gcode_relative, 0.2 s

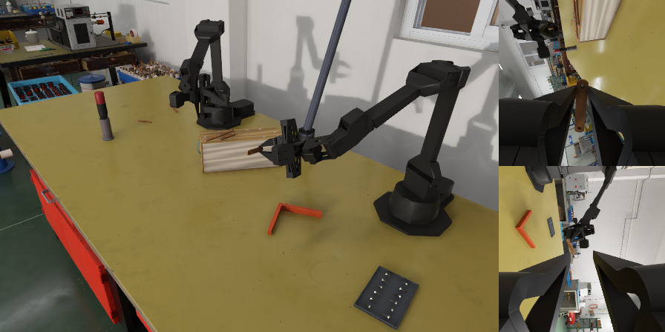R 346 -81 262, 2 100 -1, -2 1 100, 26. L 395 163 213, 24 -92 -31, 13 35 -93, 12. Camera 1002 781 664, -58 -64 -50, -74 67 1

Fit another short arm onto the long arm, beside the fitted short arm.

T2 G91 G1 X-12.0 Y-40.9 Z10.3 A-4.6 B1.6 C-2.9 S8.6
